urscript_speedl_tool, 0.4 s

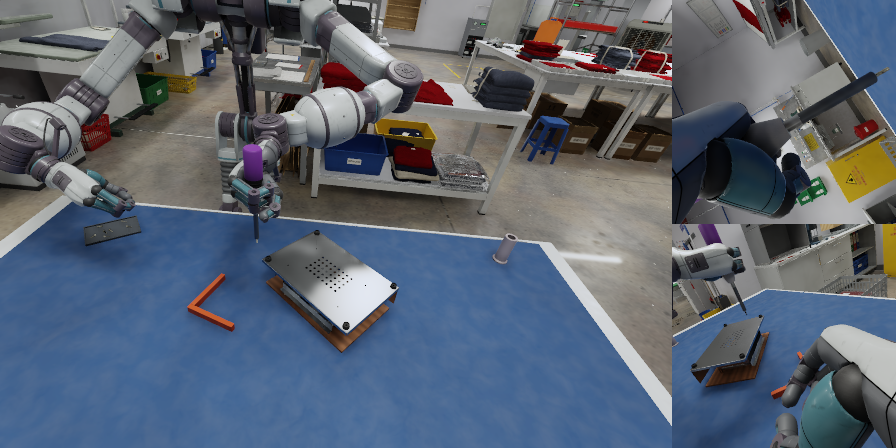R -474 502 695, 62 65 44, 58 -1 -81, 1, tips 24 43 133, 27 73 135, 9 54 92. L -81 356 513, 62 10 -78, 78 -1 62, 0, tips 48 -73 130, 29 -47 86, 8 -46 85. Base. Camera 1461, 6 60 80, 100 -10 0

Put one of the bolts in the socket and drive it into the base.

speedl(in_tool([-0.144, -0.162, -0.027, 0.13, -0.77, -0.16]), a=5) # right
rq_move(253) # right
set_thumb([0.000, 0.000, 0.000]) # right
set_index([0.000, 0.000, 0.000]) # right
set_middle([0.000, 0.000, 0.000]) # right
speedl(in_tool([0.075, 0.110, 0.183, -0.18, -0.01, 0.00]), a=5) # left
rq_move(255) # left
set_thumb([0.000, 0.000, 0.000]) # left
set_index([0.000, 0.000, 0.000]) # left
set_middle([0.000, 0.000, 0.000]) # left
set_base([0.000, 0.000, 0.000])
